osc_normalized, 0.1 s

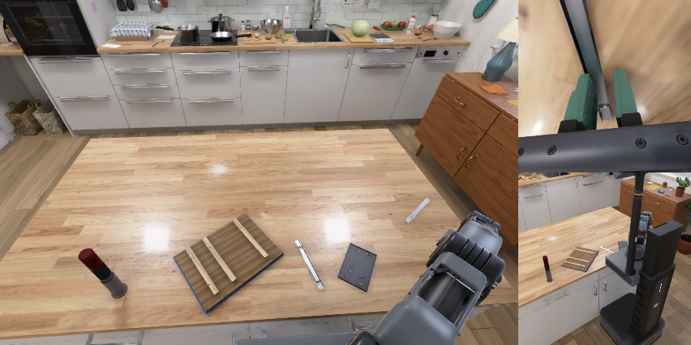R 413 -510 22, 0 0 -100, -83 -56 -1, 21. Base. Camera 22 161 829, 73 -5 -68, -7 -100 0

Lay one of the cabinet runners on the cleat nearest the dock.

[0.000, 0.000, 0.000, 0.000, 0.000, 0.000, 0.56, 0.000, 0.000, 0.000]
